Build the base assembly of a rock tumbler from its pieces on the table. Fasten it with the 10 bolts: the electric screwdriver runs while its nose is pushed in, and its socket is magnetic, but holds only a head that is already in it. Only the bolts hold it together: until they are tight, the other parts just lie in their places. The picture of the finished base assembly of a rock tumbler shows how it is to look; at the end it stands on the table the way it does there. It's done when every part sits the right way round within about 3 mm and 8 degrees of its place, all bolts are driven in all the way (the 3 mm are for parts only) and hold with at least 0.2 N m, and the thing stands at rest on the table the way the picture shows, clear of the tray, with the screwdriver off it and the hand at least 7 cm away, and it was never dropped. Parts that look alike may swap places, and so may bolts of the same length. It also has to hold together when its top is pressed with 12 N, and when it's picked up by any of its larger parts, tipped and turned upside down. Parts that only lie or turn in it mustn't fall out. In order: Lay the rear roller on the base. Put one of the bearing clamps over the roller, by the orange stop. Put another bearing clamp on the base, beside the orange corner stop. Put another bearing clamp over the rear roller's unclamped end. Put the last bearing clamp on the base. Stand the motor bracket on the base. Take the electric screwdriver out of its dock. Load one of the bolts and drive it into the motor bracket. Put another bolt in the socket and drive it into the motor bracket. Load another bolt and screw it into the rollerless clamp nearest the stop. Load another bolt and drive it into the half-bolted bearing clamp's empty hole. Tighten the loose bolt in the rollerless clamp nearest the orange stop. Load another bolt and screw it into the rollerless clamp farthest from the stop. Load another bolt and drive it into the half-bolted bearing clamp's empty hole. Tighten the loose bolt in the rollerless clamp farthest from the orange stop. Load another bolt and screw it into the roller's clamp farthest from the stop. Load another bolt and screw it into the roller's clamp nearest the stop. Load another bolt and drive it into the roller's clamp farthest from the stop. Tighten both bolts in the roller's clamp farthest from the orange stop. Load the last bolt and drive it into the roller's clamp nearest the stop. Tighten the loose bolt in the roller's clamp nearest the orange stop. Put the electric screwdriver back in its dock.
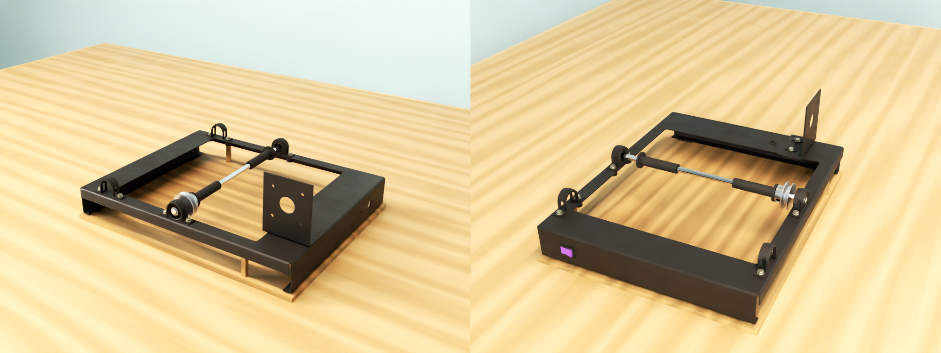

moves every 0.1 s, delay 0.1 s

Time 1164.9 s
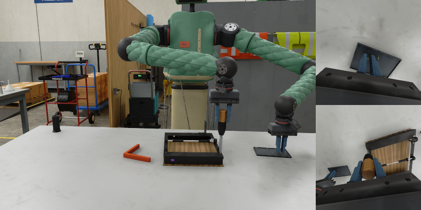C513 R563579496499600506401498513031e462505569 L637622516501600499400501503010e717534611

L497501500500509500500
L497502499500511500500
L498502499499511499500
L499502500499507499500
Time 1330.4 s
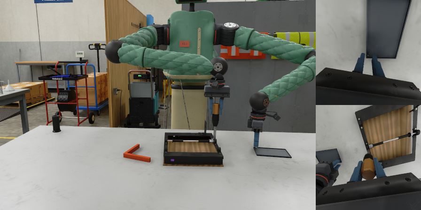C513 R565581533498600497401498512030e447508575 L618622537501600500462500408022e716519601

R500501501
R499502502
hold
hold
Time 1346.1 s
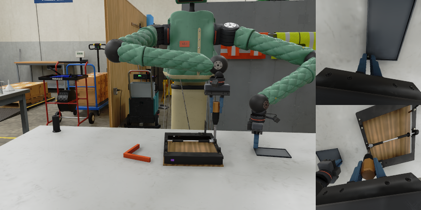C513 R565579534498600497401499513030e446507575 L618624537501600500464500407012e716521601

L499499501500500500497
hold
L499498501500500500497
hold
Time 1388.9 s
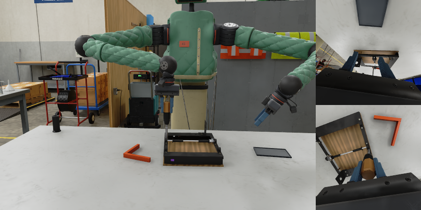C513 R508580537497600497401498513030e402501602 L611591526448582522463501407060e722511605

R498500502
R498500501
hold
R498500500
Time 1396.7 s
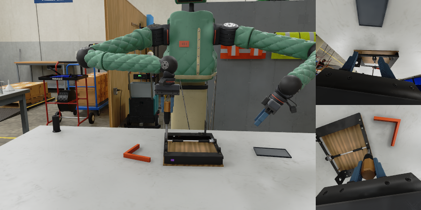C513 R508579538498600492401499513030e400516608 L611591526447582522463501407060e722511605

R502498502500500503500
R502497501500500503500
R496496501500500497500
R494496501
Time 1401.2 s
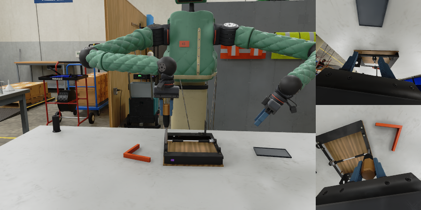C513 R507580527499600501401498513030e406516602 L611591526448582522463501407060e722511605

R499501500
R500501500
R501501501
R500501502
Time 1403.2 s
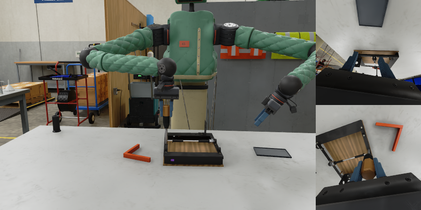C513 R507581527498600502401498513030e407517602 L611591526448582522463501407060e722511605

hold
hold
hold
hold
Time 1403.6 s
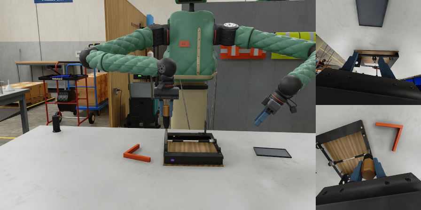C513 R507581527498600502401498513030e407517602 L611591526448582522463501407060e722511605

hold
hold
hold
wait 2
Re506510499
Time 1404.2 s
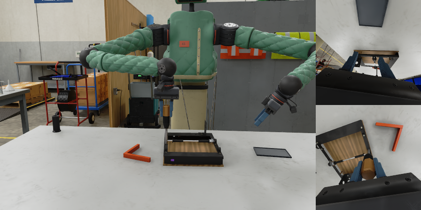C513 R507581527498600501401498513030e407517602 L611591526448582522463501407060e722511605

R499501501
R499499501
R499498501
R499502501
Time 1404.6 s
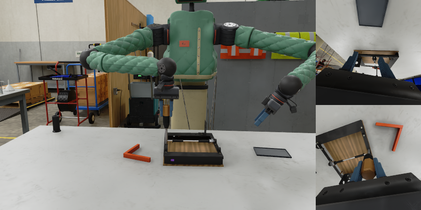C513 R507581527498600502401498513030e407518603 L611591526448582522463501407060e722511605

R499505501
hold
hold
R499499502
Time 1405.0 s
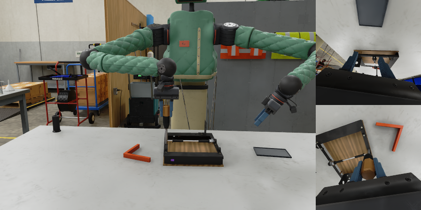C513 R507581527499600502401498512030e407518603 L611591526448582522463501407060e722510605

R499498502
R499501502
R499505502
hold
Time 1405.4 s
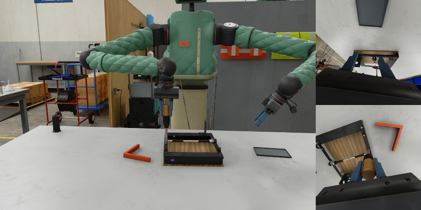C513 R507581527498600502401498513030e407518603 L611591526448582522463501407060e722510605

R499502501
R500498502
R500497502
R500502502
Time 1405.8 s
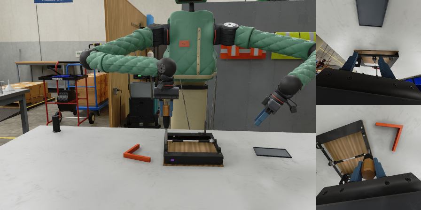C513 R507581527498600501401498513030e407518603 L611591526448582522463501407060e722511605

R499505502
R499504502
R499502502
R499499501
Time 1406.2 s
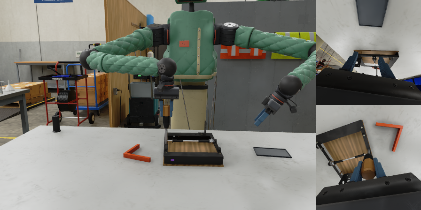C513 R507581527498600501401498512030e407518603 L611591526448582522463501407060e722510605

R499497501
R499501501
R499504502
R499504502
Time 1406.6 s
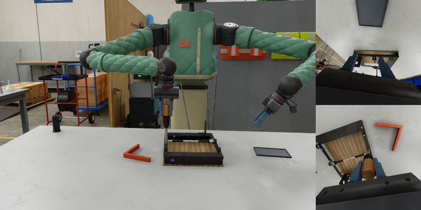C513 R507581527498600502401498513030e407518603 L611591526448582522463501407060e722510605

R499502502
R499498501
R499497501
R499501502
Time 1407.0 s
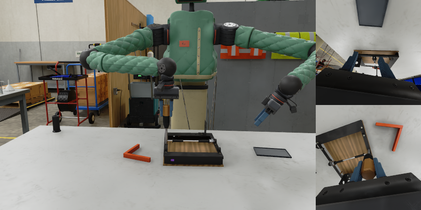C513 R507581527499600502401498513030e407518603 L611591526448582522463501407060e722511605

R499505502
hold
hold
hold
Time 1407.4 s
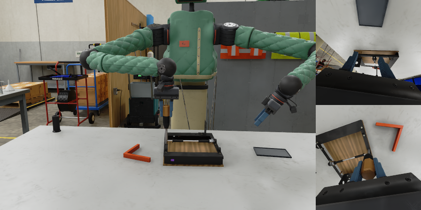C513 R507581527499600501401498512030e407518603 L611591526448582522463501407060e722510605

hold
hold
hold
hold
R500501501501500501500
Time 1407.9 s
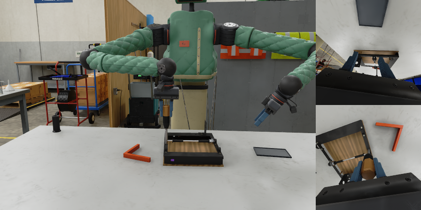C513 R507581527499600501401498513030e407519603 L611591526448582522463501407060e722511605

R502498500502500503500
R501497499502500502500
R496498499502500497500
R494498499502500495500
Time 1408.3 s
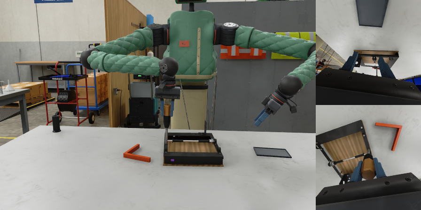C513 R508581526497600504401497513030e408518602 L611591526448582522463501407060e722511605

R500497500501500501500
R504497500501500504500
R499497500500500499500
R495496501500500496500
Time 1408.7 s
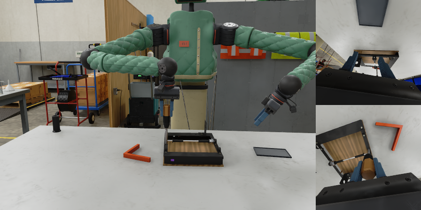C513 R508581526497600506401496513030e408518601 L611591526448582522463501407060e722510605

R500496502500500501500
R503495502
R498495502500500498500
R494494501500501495500
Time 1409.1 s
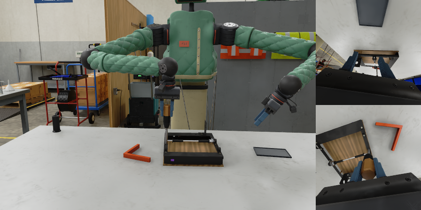C513 R508580526497600506401497512030e408518602 L611591526448582522463501407060e722510605

R497494502500500499500
R501496502500500502500
R502498501500500502500
R501498501501500501500
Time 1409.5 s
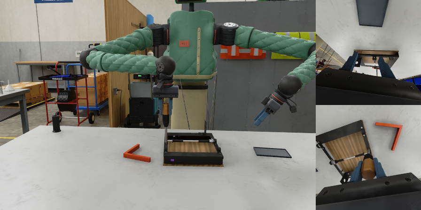C513 R507579526499600505401498513030e408517601 L611591526448582522463501407060e722510605

hold
R499498501
hold
R499494502
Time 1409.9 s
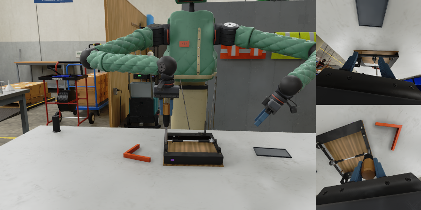C513 R507579526498600506401498513030e408517601 L611591526448582522463501407060e722510605

R499485501
R500479506500500500500
R501480516498500500500
R500489523495500500500
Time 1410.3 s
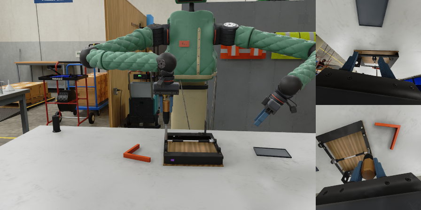C513 R507574527498600505401498513030e406515602 L611591526448582522463501407060e722510605

R499502523495500500500
R499510520496500500500
R499511513497500500500
R499508507497500500500
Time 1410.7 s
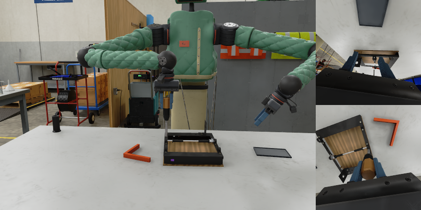C513 R508575536498600498401498513030e402517606 L611591526448582522463501407060e722510605

R499503504
hold
hold
hold
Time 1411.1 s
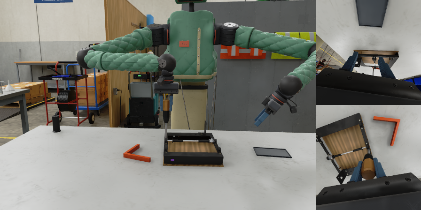C513 R508577537498600497401498513030e402517607 L611591526448582522463501407060e722510605

hold
hold
hold
R500498501
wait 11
R499501501
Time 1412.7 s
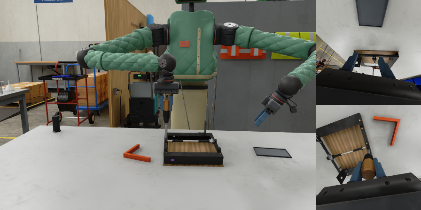C513 R508577537498600497401498513030e402517607 L611591526448582522463501407060e722510605

R500504502
R501505502
R500504501
R500503501
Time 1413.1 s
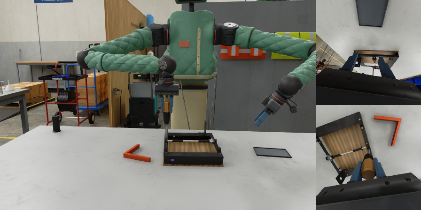C513 R508580537498600497401498513030e402518607 L611591526448582522463501407060e722510605

R500502502
R499503502
R498503502
R497502501
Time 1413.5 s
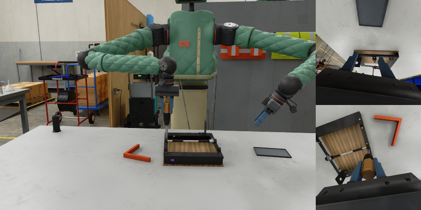C513 R508580537498600496401498513030e402519607 L611591526448582522463501407060e722510605

hold
R498501500
R499502500
R500501500
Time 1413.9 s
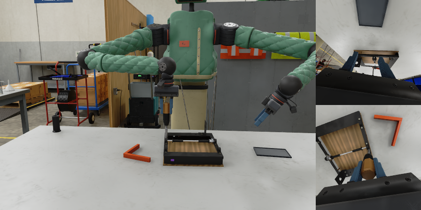C513 R508581537498600498401499513030e402519607 L611591526448582522463501407060e722511605

hold
R500502501
R499502501
hold
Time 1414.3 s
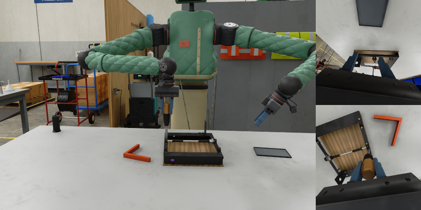C513 R508581537497600497401498512030e403519607 L611591526448582522463501407060e722511605

hold
R499502501
hold
hold
hold
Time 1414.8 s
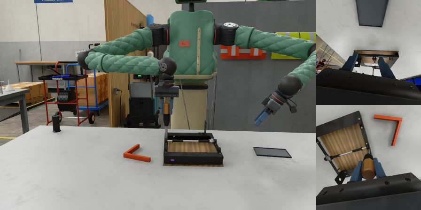C513 R508581537498600497401498513030e403519607 L611591526448582522463501407060e722511605

R499502501
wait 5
Re503509501
R499501501
R499499501
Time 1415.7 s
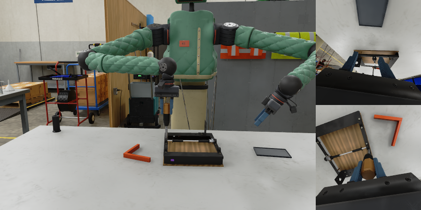C513 R508581537498600497401498513030e403520607 L611591526448582522463501407060e722510605

R499495501
R499494502
R499492502
hold
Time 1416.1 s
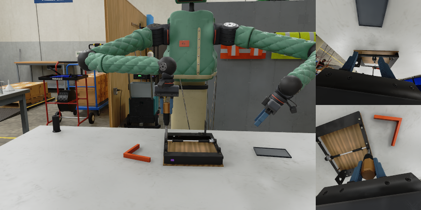C513 R508580537498600497401498513030e402520608 L611591526448582522463501407060e722510605

R500493501
hold
hold
hold
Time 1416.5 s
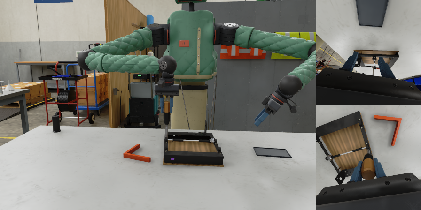C513 R508579537498600497401498513030e402520607 L611591526448582522463501407060e722510605

R499497501
R498497501
R498499502
R498500502
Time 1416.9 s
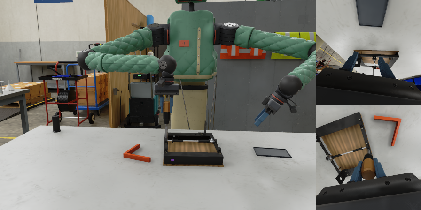C513 R508579537498600497401498513030e402519608 L611591526448582522463501407060e722510605

R499501501
hold
R499500501
hold
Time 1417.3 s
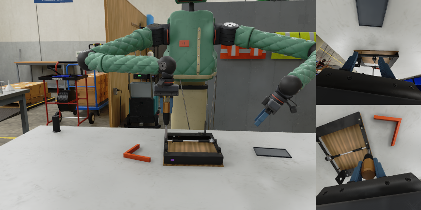C513 R508580537498600497401498513030e402520608 L611591526448582522463501407060e722510605

hold
hold
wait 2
R501498502499500501500
R503498503498500503500
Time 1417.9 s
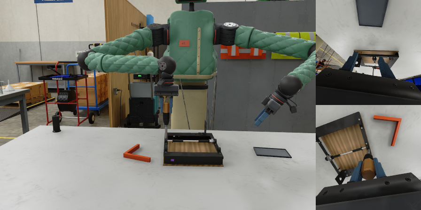C513 R508580537497600496401498513030e402520608 L611591526448582522463501407060e722510605

R501498504497500501500
R494497504497500495500
R493496503498500496500
R501496503499500503500
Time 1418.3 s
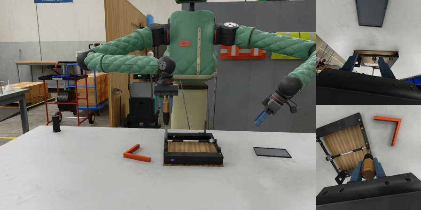C513 R507580538500600493401501513030e400520610 L611591526448582522463501407060e722510605

R504496502499500503500
R498497501499500497500
R496498501500500497500
R501497502500500503500
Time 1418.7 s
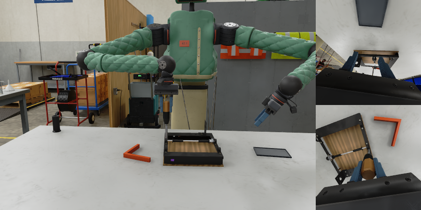C513 R507579538499600492401500513030e400520610 L611591526448582522463501407060e722510605

R503496501500500503500
R497496501499500497500
hold
R498496502500500499500
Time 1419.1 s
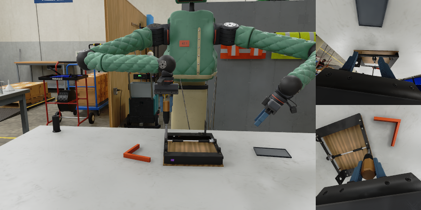C513 R507579539500600492401501513030e399520611 L611591526448582522463501407060e722510605

R502496501500500502500
hold
hold
hold
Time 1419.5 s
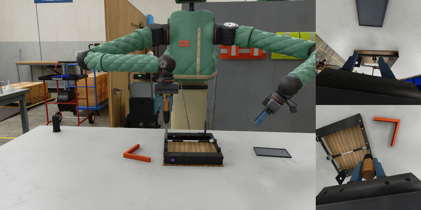C513 R508578538498600492401499513030e401519609 L611591526448582522463501407060e722510605

hold
hold
hold
hold
hold
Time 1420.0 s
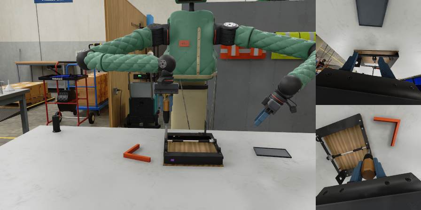C513 R508578538498600492401499513030e401519609 L611591526448582522463501407060e722510605

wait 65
R499497501
R499489501
R498480501
R494472503500501500500
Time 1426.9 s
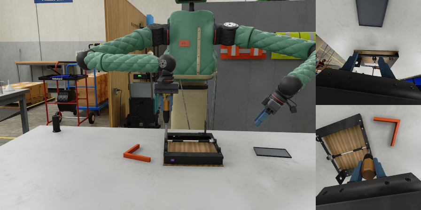C513 R508576538498600492401499513030e400518609 L611591526448582522463501407060e722510605

R489468506500502500500
R478468511500503500500
R467473516500504499500
R457483521501504499500
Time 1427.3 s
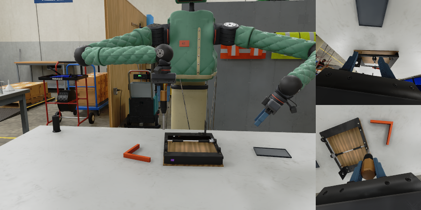C513 R501564542498600492401499516030e393512615 L611591526448582522463501407060e722510605

R452493522501504500500
R451498522501504500500
R451499522501504500500
R451498522501504500500
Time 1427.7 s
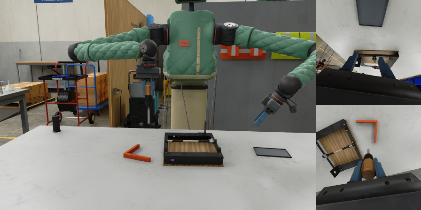C513 R482561551498600493402500522030e380508633 L611591526448582522463501407060e722510605

R453497522500503500500
R452497522500504500500
R452499522501504500500
R453499521501504500500e483486539
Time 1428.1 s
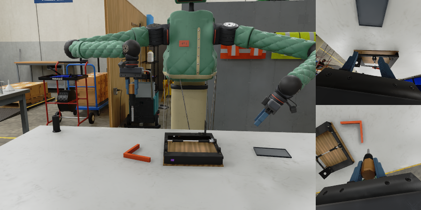C513 R462561560498600494404500528030e369503653 L611591526448582522463501407060e722510605

R451498521501504500500
R451497522500504500500
R453498524500504500500
R453499523501504500500
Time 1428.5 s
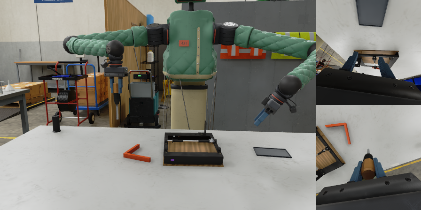C513 R441561569498600495406500533030e363496674 L611591526448582522463501407060e722510605

R452499523501504500500
R453498522501504500500
R453497521500503500500
R452497521500504500500
